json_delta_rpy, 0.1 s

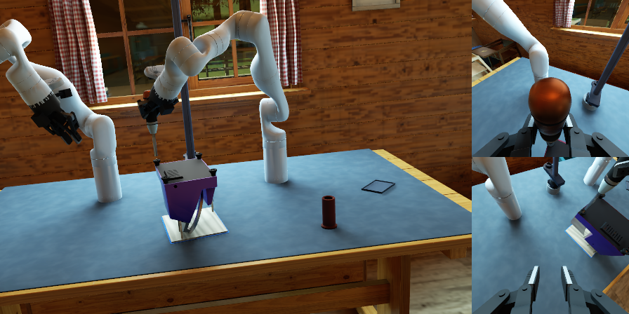R 420 -342 331, -34 35 -88, 54 84 12, 33. L 330 -105 366, -72 -41 -56, -50 87 -1, 35. Camera 1786 22 599, -96 8 -27, 11 99 -8

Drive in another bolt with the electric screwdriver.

{"left": {"position": {"x": -0.4, "y": -0.5, "z": -2.7}, "grip": 0.02}}
